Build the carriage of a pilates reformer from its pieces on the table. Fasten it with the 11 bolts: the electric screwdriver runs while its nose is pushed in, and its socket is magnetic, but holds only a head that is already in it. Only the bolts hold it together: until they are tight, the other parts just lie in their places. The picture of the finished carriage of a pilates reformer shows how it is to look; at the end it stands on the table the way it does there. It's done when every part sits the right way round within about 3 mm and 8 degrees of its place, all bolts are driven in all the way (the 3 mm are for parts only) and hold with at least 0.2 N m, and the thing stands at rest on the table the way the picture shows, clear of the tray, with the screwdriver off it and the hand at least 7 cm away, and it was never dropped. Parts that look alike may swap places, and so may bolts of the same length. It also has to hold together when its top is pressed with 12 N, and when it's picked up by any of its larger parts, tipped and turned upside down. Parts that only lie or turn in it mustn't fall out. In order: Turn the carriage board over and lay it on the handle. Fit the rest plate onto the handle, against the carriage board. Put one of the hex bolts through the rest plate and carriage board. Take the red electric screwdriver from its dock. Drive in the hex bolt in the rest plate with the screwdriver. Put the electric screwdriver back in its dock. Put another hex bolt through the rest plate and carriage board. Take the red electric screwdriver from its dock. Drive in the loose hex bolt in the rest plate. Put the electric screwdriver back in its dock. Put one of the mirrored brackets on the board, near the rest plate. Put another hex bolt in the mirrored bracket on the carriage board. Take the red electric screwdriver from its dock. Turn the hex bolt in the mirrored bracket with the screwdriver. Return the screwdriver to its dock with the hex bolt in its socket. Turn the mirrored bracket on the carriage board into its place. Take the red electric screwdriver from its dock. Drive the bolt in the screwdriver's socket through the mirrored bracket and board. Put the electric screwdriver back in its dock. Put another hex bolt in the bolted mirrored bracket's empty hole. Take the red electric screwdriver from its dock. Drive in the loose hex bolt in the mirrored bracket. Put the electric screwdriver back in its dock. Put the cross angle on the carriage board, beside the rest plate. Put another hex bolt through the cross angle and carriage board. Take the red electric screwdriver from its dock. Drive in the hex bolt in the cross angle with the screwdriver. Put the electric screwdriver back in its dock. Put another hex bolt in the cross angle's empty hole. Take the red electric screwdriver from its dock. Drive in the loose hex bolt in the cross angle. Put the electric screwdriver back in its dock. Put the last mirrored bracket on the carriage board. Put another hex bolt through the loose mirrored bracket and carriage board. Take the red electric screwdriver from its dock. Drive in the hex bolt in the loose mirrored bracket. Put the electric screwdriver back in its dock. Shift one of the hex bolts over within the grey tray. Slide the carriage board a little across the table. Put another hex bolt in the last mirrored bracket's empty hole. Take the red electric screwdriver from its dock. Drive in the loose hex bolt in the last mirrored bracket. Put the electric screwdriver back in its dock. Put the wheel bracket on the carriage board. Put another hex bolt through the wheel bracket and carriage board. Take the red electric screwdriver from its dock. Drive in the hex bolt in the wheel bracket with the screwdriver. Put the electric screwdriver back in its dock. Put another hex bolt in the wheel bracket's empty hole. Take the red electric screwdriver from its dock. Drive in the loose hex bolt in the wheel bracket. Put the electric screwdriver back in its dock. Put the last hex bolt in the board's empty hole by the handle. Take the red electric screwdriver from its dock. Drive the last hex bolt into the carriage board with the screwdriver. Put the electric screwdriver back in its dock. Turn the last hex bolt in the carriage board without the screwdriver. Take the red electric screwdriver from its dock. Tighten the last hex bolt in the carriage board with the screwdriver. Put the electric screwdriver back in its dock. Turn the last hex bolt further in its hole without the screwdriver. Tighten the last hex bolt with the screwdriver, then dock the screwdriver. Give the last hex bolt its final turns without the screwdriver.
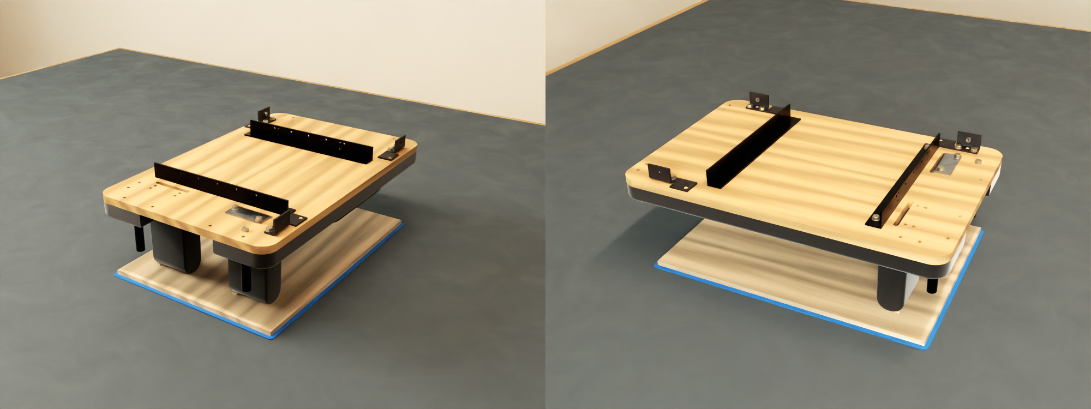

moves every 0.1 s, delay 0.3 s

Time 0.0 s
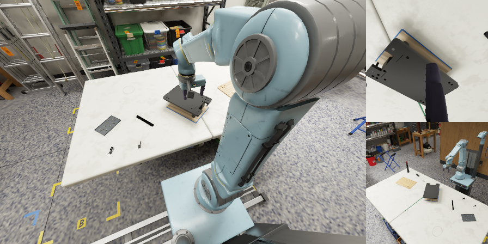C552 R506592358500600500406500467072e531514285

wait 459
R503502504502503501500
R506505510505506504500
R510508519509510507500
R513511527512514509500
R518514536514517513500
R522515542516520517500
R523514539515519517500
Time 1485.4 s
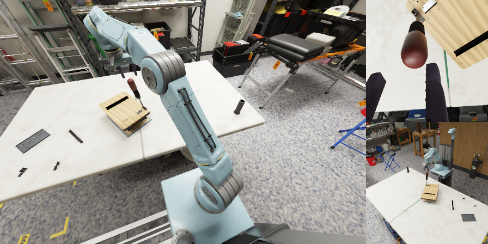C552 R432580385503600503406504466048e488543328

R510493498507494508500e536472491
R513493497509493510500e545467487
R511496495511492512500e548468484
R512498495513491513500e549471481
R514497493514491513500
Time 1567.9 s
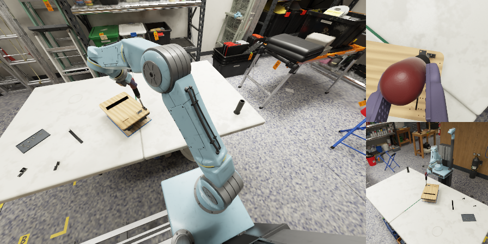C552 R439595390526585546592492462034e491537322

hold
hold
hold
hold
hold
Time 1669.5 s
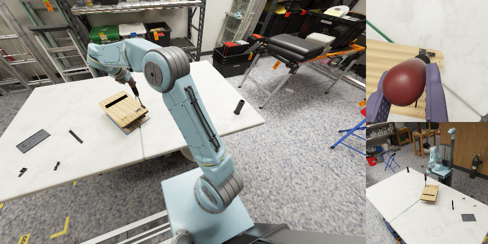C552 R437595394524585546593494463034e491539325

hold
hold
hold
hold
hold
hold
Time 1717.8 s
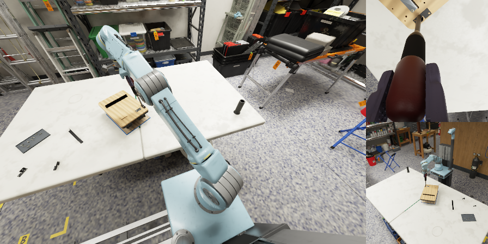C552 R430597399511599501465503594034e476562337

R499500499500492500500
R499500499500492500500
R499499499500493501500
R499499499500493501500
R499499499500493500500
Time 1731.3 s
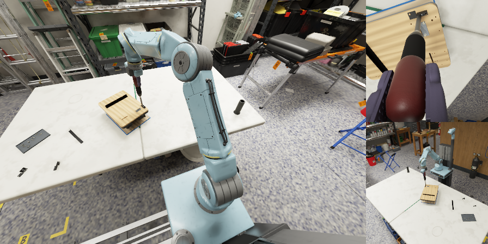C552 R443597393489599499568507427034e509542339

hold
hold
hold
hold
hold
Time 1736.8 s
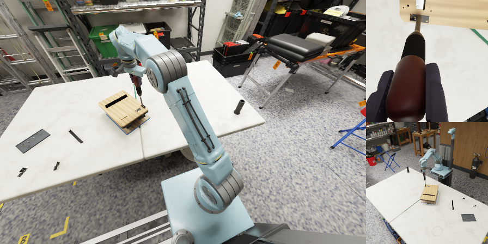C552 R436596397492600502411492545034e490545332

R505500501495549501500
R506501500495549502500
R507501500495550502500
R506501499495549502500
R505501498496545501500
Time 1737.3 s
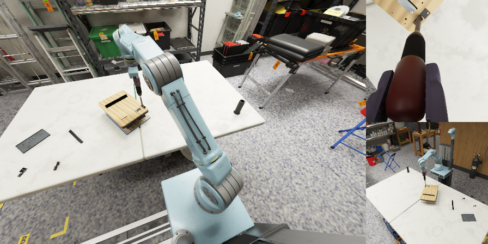C552 R439596400493600500485498599034e487547331

R503501498498526501500
R501500500499508501500
hold
hold
hold
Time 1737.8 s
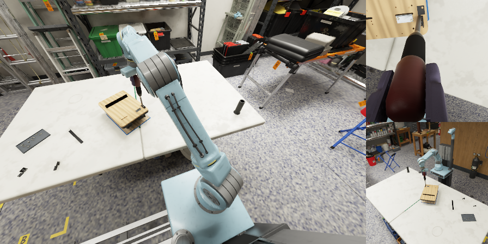C552 R442597399492600500560505580034e485545328

hold
hold
hold
R499500501500496501500
R498500503500488501500
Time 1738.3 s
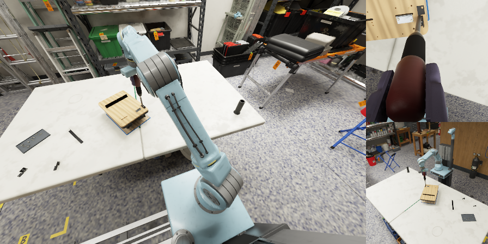C552 R442597399492600499561505579034e485545328

R497500504500482501500
R497500504500480501500
R497500503500480501500
R496500503500480500500
R496500503500480500500
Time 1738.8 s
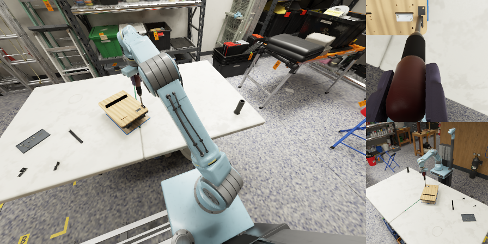C552 R441597400492600498547506588034e486547330

R496500503500480501500
R496500502499481501500
R495500501500480500500
R495499501500480500500
R495500501500480501500
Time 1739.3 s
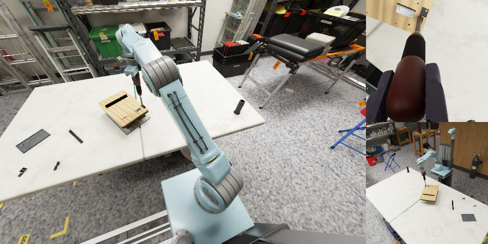C552 R440597402492600495511505599034e486550335

R496500501499481501500
R496501501500481500500
R495501501500481500500
R496501500500480500500
R496501500500480500500
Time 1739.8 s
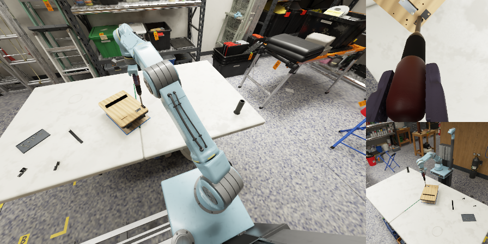C552 R437597402494600493473505596034e484555338

R495501500500480500500
R495501499500480500500
R495501498500481500500
R496500498500481500500
R496501498500480500500
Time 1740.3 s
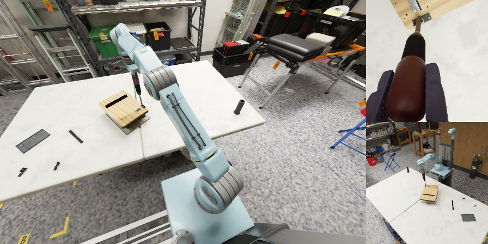C552 R434597402497600492439505579034e482561342

R496501497500480500500
R497500497500481500500
R497500497500481500500
R497501497500480500500
R497501496500480499500
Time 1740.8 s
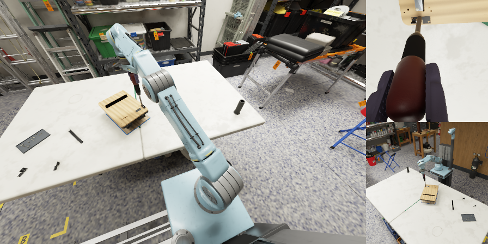C552 R432597401500600491414504551034e480565343

R498500496500481500500
R498500496500481500500
R498501496500480500500
R498501496500480499500
R498501496500481500500
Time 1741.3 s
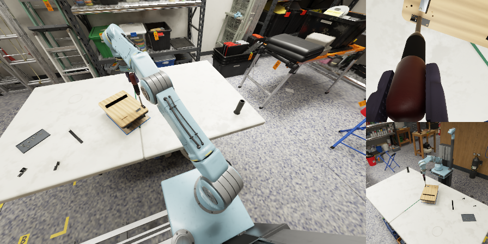C552 R430597400503600492401504517034e479565342

R499501497500481500500
R500500496500480500500
R500501496501480500500
R500500496501481500500
R500500497500481499500
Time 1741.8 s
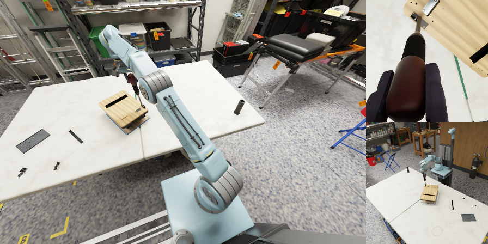C552 R429597397505600493402504479034e478564341

R500500497500480499500
R501500497501485500500
R501500499501493500500
hold
hold
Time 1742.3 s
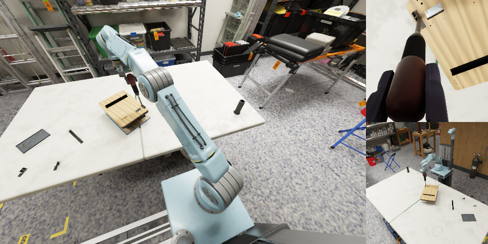C552 R429597395507600495417503444034e480559338

hold
hold
hold
hold
hold
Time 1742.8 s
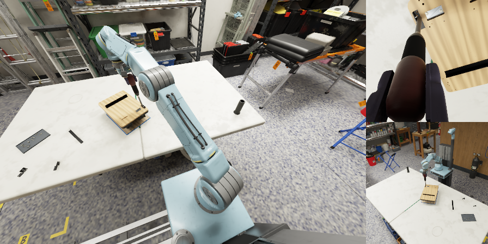C552 R430597395507600496421503439034e480558338

hold
hold
hold
hold
hold
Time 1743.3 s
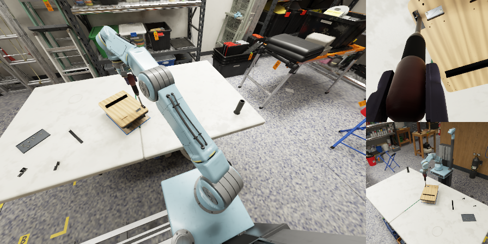C552 R430597395507600496421503439034e480558338

hold
hold
hold
hold
hold
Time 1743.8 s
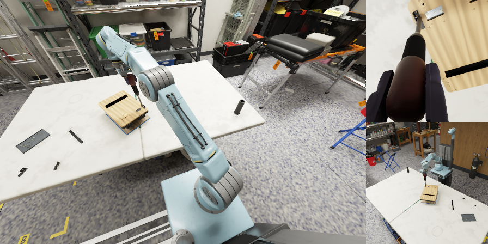C552 R430597394507600495421503439034e480558338

hold
hold
hold
hold
hold
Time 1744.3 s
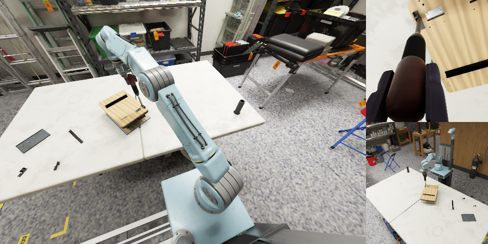C552 R430597394507600495421503439034e480558338

hold
hold
hold
R500500500501498500500
R500500499501490500500
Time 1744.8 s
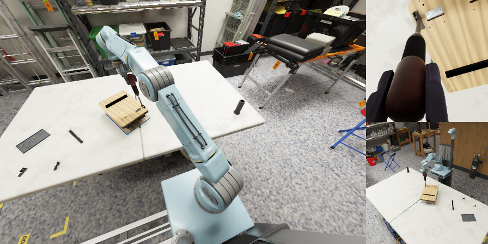C552 R430597394507600495421503439034e480558338

R500500497501483500500
R501500497501481500500
R501501497501481500500
R502501498501481500500
R502500497501481501500
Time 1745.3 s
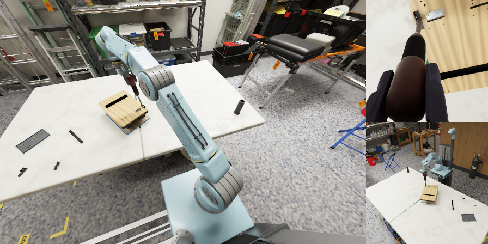C552 R430597394508600496430503429034e481557337

R502501497501481501500
R501501498501481500500
R501501498501481500500
R503501498501481501500
R503501498500481501500e512492500
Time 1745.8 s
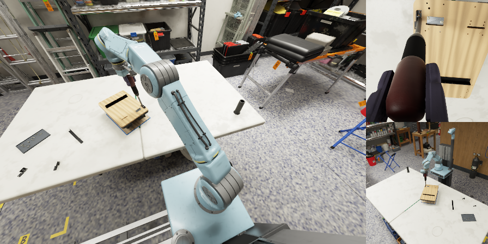C552 R431597392508600500460503408034e484552335

R503501498500481501500
R503501499500481501500
R503500499500482501500
R502501499500481500500
R502501499500481501500
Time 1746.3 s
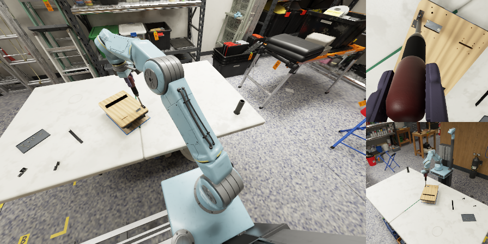C552 R433597390509600503495503400034e488548334

R503500500500481501500
R503500500500481501500
R503501499500481501500
R503501500500481501500
R504500500500481501500
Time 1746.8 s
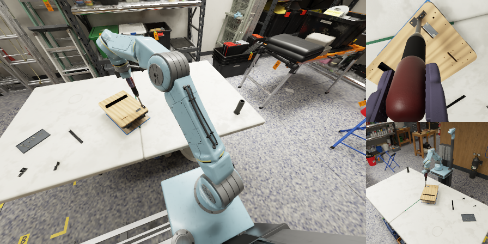C552 R435597390507600505531503405034e492545333

R504500500500481501500
R504500500499481501500
R503500500499481500500
R503500500499481500500
R503500501499481501500
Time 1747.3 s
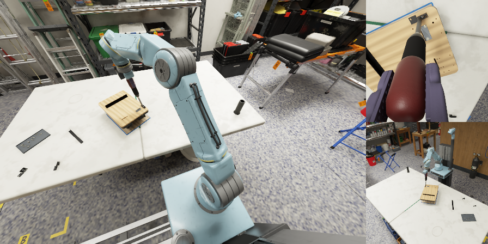C552 R437597389505600508563503422034e497542333

R503500501499481501500
R502500502499484500500
R500500501499491500500
hold
R499500499499500501500
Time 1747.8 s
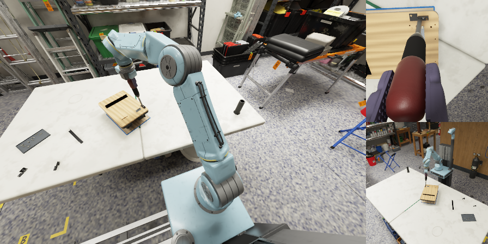C552 R439597390502600510587503450034e500541333

hold
hold
hold
R500500500
hold
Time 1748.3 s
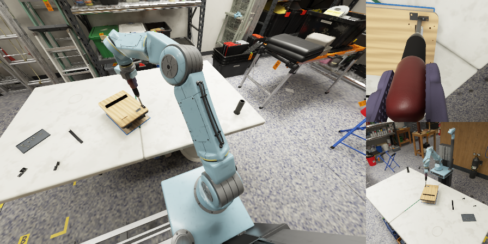C552 R439597390502600510590502457034e501541334

hold
hold
hold
hold
hold
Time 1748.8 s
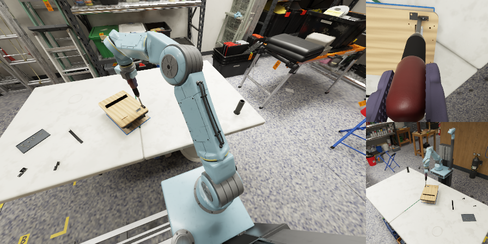C552 R439597390502600509590502457034e501541334

hold
hold
hold
hold
hold
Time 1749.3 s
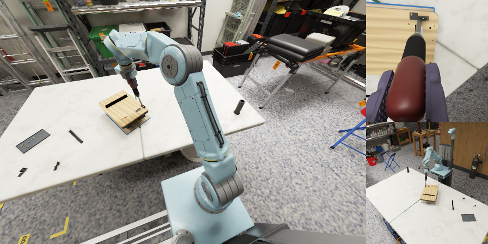C552 R439597390502600509590502457034e501541334

hold
hold
hold
hold
hold
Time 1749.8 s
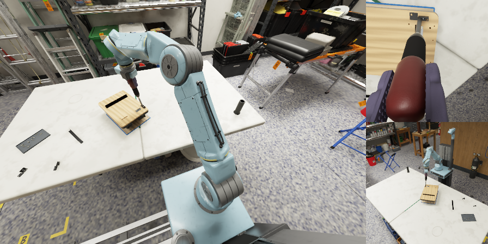C552 R439597390502600509590502457034e501541334

hold
hold
R500500500499498501500
R501500501499492501500
R502500501499486501500
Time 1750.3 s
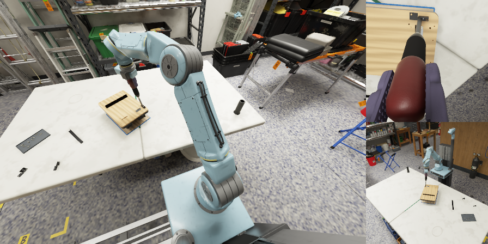C552 R439597390502600510590502457034e501541334

R502500502499483501500
R502500502499484501500
R501500501499491500500
hold
hold
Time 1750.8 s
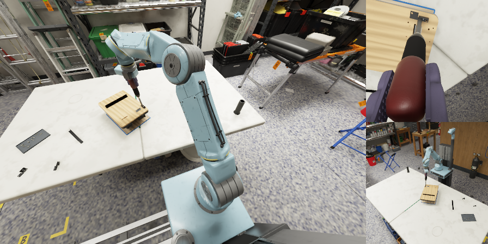C552 R440597391500600510597502474034e503541335

R500500499499500501500
hold
hold
hold
hold
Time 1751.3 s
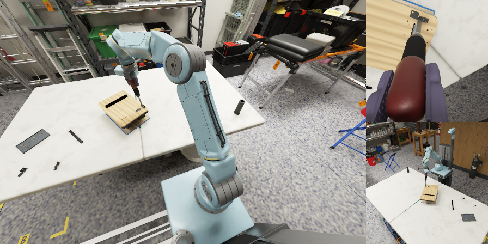C552 R440597391499600510598502482034e503541335

hold
hold
hold
hold
hold
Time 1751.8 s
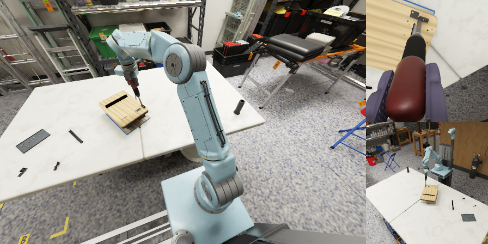C552 R440596391499600510598502482034e503541335

hold
hold
hold
hold
hold
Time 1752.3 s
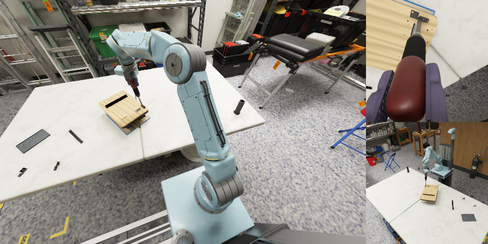C552 R440596391499600510598502482034e503541335

hold
hold
hold
hold
hold
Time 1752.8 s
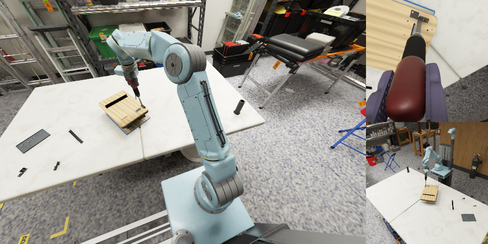C552 R440597391499600510598502482034e503541335

hold
hold
hold
hold
hold
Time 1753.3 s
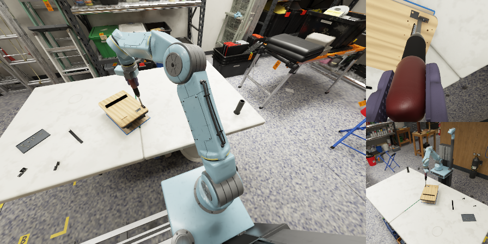C552 R440596391499600510598502482034e503541335

hold
hold
hold
hold
hold
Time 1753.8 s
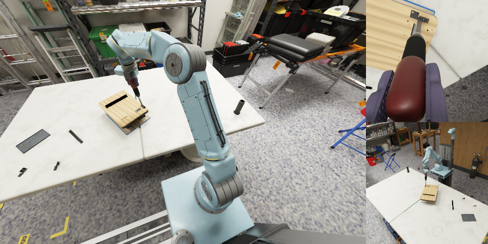C552 R440596391499600510598502482034e503541335

hold
hold
hold
hold
hold
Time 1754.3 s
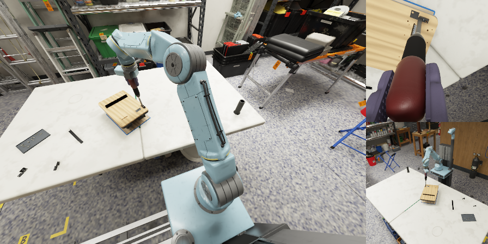C552 R440596391499600510598502482034e503541335

hold
hold
hold
hold
hold
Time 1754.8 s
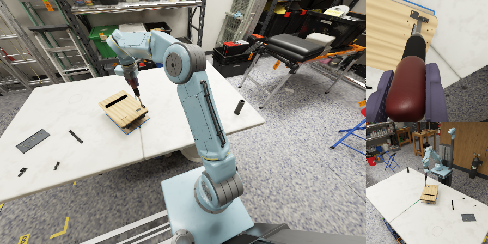C552 R440596391499600510598502482034e503541335

hold
hold
hold
hold
hold
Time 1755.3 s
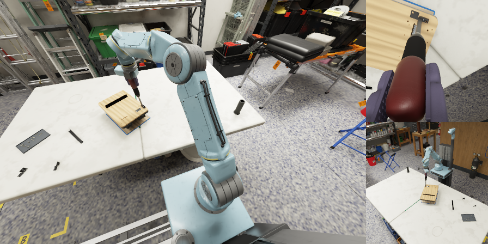C552 R440596391499600510598502482034e503540335

hold
R499501499499503501500
R499501497499520503500
R498501495499537504500
R496501494499544505500
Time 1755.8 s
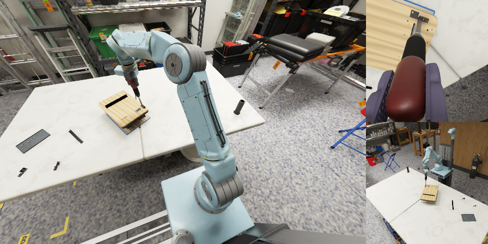C552 R440596391499600510598502482034e503541335

R495501495499546505500
R494501495500547506500
R493501496500546506500
R492501498500546506500
R492501499500546506500
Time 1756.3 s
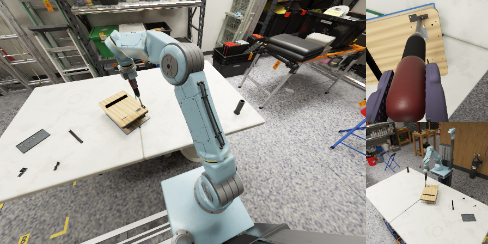C552 R439597389500600509567507426034e501539332

R492500500501546506500
R492500501501546506500e493502498
R493500503500547506500
R494500505500546506500
R494500506501546505500
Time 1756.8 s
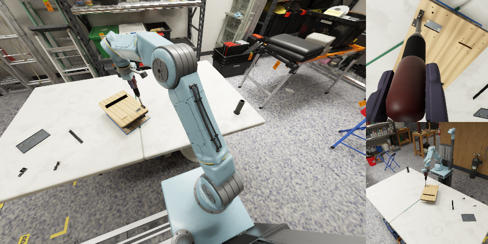C552 R436597387500600510485510402034e496539328

R494500506501543505500
R497500505501526504500
R499500503501509502500
hold
hold
